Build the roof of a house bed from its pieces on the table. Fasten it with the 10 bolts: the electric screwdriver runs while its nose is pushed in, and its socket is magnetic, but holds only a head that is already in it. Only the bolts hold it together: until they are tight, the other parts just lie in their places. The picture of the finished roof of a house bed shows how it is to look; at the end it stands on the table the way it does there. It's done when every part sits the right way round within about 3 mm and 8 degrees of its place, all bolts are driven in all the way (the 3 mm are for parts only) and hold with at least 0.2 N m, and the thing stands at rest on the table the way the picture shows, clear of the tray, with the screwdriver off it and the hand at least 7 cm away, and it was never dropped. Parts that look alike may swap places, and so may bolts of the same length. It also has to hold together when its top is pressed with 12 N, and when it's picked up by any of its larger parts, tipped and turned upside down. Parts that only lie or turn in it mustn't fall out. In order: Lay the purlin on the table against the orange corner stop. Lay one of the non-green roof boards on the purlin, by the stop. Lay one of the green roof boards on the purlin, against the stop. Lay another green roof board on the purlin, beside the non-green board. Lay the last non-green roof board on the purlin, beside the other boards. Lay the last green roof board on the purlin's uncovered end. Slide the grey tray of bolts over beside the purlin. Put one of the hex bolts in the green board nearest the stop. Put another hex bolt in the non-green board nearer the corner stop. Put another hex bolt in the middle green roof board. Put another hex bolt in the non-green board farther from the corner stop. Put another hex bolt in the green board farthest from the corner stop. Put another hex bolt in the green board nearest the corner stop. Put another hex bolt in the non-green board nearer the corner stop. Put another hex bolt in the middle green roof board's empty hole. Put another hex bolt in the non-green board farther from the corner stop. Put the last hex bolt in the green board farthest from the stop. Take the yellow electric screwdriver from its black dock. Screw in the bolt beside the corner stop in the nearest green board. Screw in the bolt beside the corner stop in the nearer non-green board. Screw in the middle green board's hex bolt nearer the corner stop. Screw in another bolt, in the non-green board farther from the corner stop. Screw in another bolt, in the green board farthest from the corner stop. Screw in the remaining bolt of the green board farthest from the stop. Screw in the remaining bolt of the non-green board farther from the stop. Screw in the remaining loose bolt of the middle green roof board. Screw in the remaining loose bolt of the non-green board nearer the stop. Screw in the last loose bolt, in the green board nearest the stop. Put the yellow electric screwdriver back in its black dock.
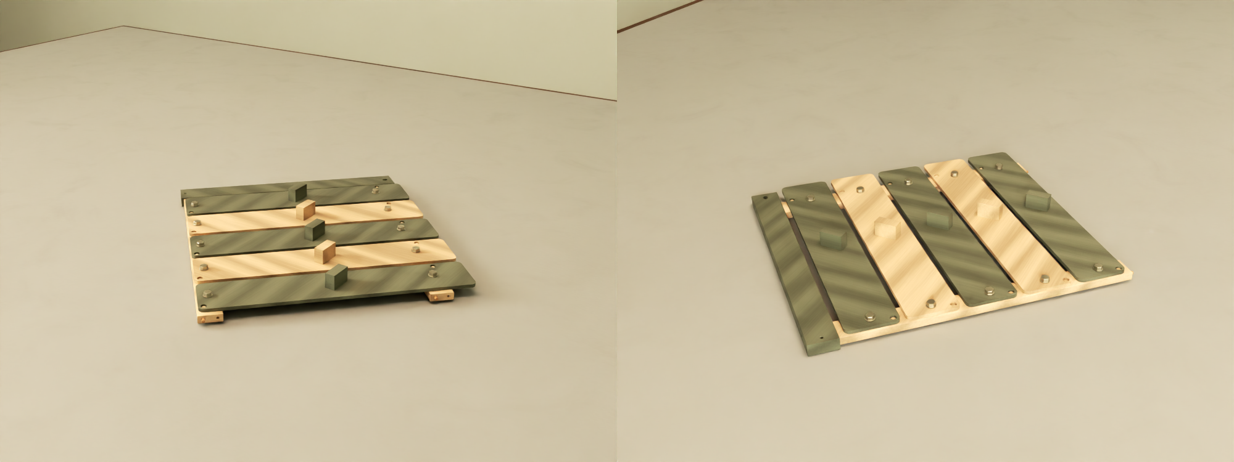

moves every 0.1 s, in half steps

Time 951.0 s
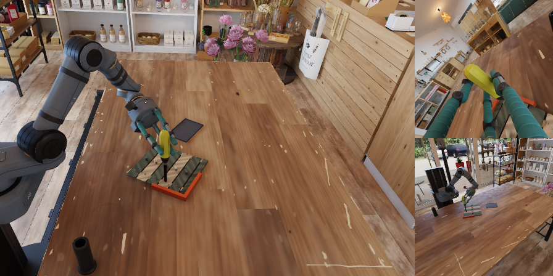C537 R479659445556524421418500443045e415596473

R500504500
hold
R500504500
hold
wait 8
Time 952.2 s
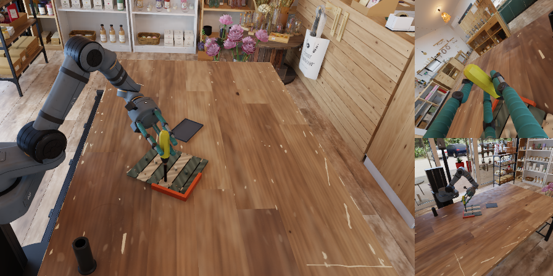C537 R479659445556524421418501443045e415596473

hold
hold
hold
hold
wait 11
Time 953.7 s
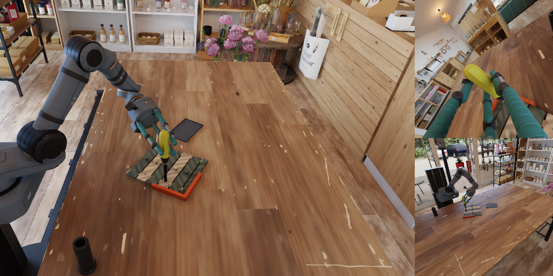C537 R479659445556524421418501443045e415596473

hold
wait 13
R500506500
R500508500
R500508500
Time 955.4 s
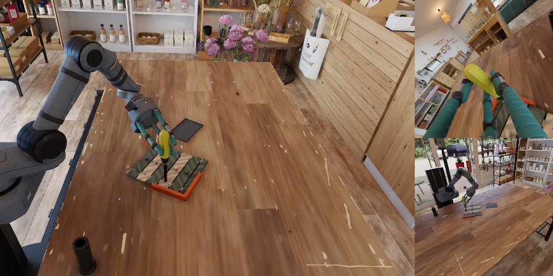C537 R479659445556524421418501442045e415596474

R500508500
R499510498
hold
R500510500
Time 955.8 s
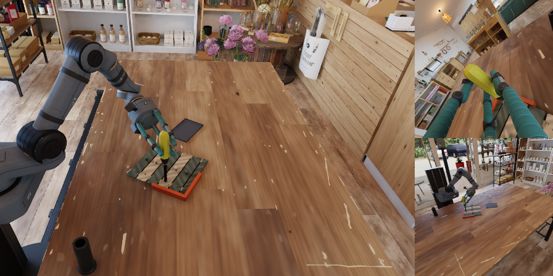C537 R479660445556523421418501442045e416597474

hold
R501508502
R500508500
hold
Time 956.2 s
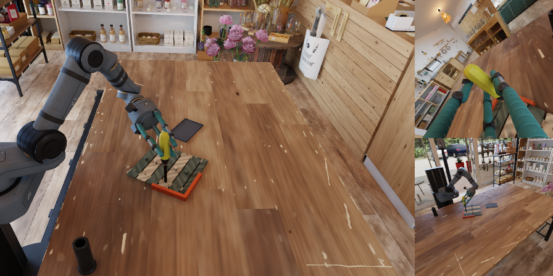C537 R479660445556523421418501442045e416597474

R500510500
hold
hold
R503512501
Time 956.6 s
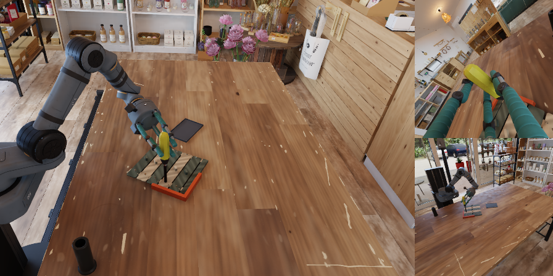C537 R479660445556523421418501442045e416597474

hold
hold
hold
hold
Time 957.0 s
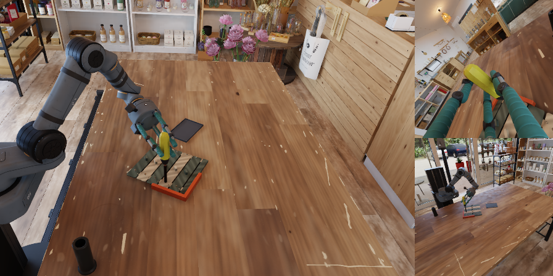C537 R479661445556523421418500442045e416597474

hold
hold
hold
R500512500
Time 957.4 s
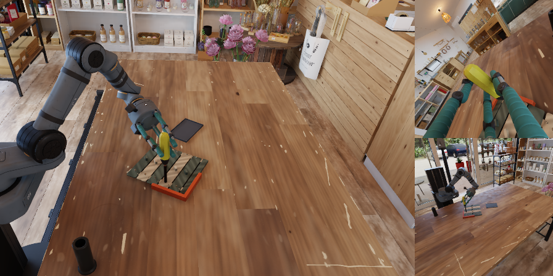C537 R479661445556523421418500442045e416597474

hold
hold
hold
hold
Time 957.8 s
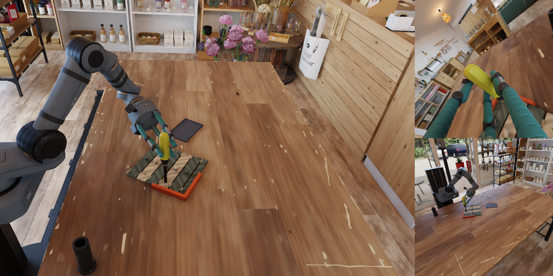C537 R479661445556523421418501442045e416597475

hold
hold
hold
R503512501
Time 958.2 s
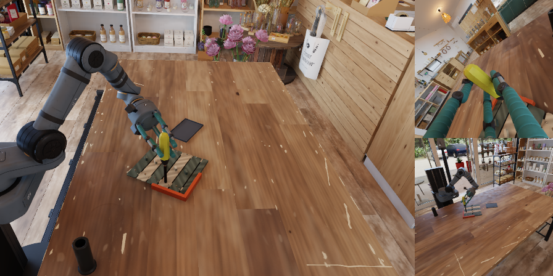C537 R479661445556523421418501442045e416598475

hold
hold
R500512500
hold
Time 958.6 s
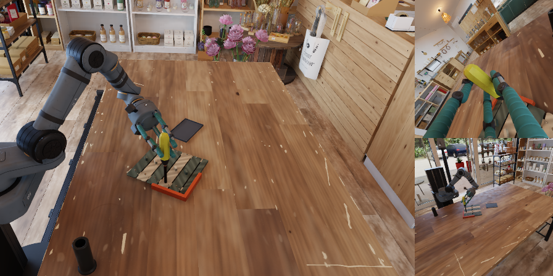C537 R479661445556523421418501443045e416598475

hold
hold
hold
hold
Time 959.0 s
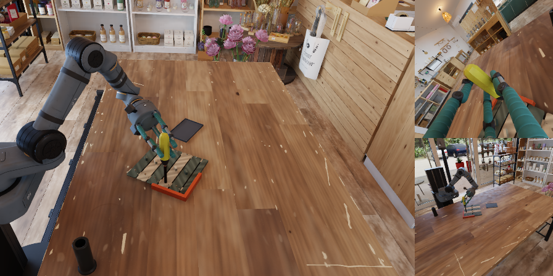C537 R479661445557523421419501442045e416597474

hold
hold
hold
hold
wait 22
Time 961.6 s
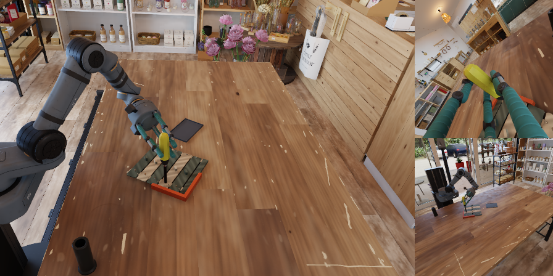C537 R479661445556523421418501442045e416598475

hold
hold
hold
hold
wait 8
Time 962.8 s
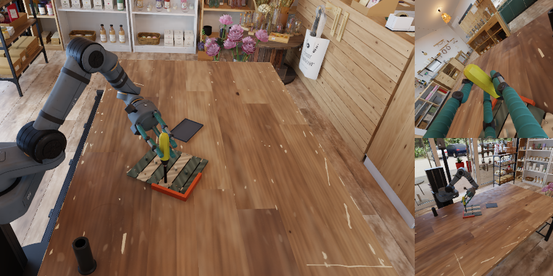C537 R479661445556523421418501443045e416598475

R503506501
R503500501
R503496510492500502500
R504498528480500502500
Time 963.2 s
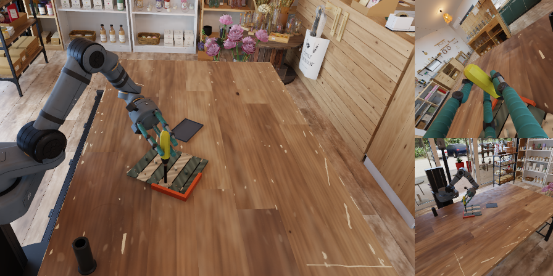C537 R479660447556521419418498443045e416598475

R505504538472500504500
R504506541470498503500
R504508541470498503500
R506512540468498504500
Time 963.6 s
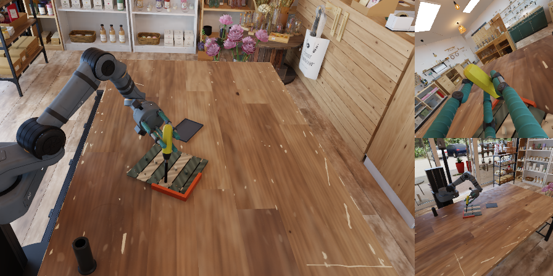C537 R480661456555502416418482446045e419610488

R504510537472498504500
R501508527479498503500
R501500513488498502500
R498492505
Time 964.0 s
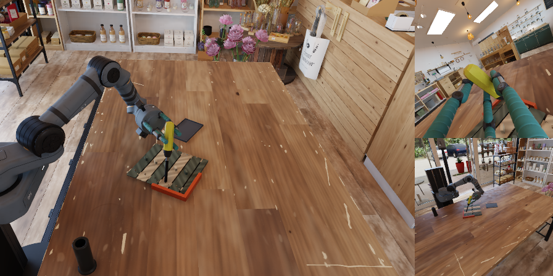C537 R480662461556491417419473448045e421620495

R500492500
hold
hold
hold
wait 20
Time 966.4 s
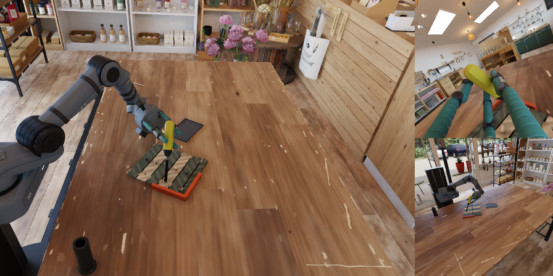C537 R481662461556491418419473448045e420619495

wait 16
R499496498502500499500
R492490490511500499500
R484486479520500498500
R475484471529500498500
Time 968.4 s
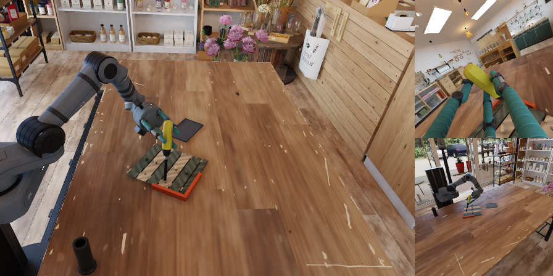C537 R479660458556497417419478446045e419614492

R471484468533502498500
R469484469533502498500
R471488472530502497500
R476494481524502498500
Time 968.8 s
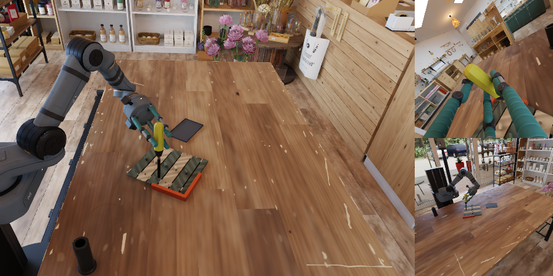C537 R473657452557516419419494442045e412599481

R483496486515502499500
R489498492509502500500
R493500495504502500500
R495502496503502501500
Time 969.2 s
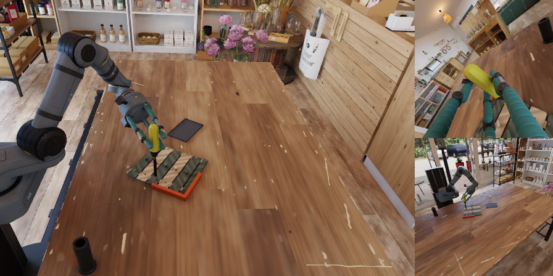C537 R470657450556523420418499443045e409594477

R498502496503500501500
R499502498502500499500
hold
R497500499
